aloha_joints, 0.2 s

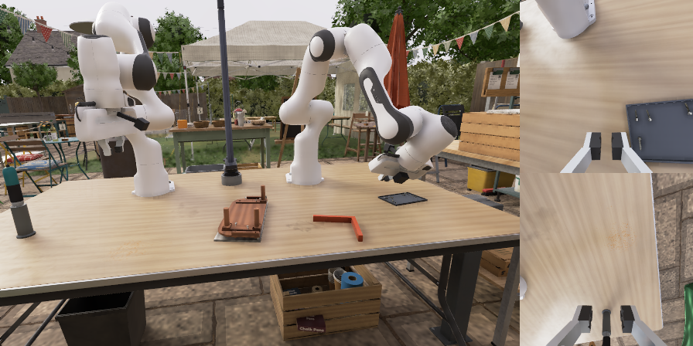R joints 26 -11 -22 140 -5 50 -66, 520 -329 271, 0 0 -100, 96 -28 0, 30. L joints -4 26 -23 124 4 76 -31, 408 552 99, -65 -24 -72, -9 97 -24, 11. Camera 1301 -38 380, -96 13 -25, 14 99 -3
[-0.067, 0.448, -0.402, 2.165, 0.075, 1.332, -0.545, 0.14, 0.454, -0.193, -0.383, 2.442, -0.090, 0.880, -1.153, 0.38]

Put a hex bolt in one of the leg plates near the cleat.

[-0.076, 0.607, -0.435, 2.014, 0.045, 1.394, -0.410, 0.14, 0.454, -0.192, -0.384, 2.442, -0.088, 0.881, -1.155, 0.38]
